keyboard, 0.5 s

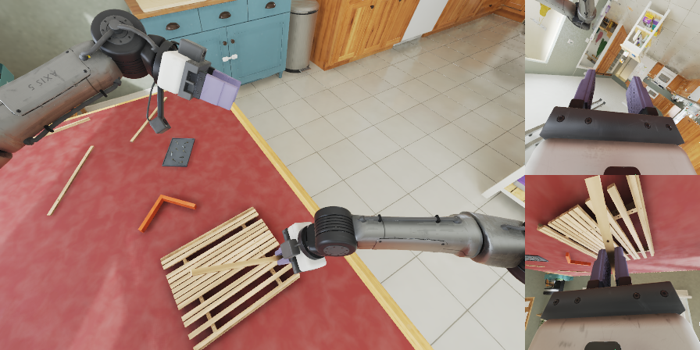R 55 562 164, -47 88 -1, 24 12 -96, 11. L -57 234 346, 92 36 -17, 0 41 91, 50. Base. Head 0 54. Camera 688, 0 81 59, 100 0 0

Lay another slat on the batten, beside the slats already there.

R> a62 f61 w7 i4 q14 l24 x11
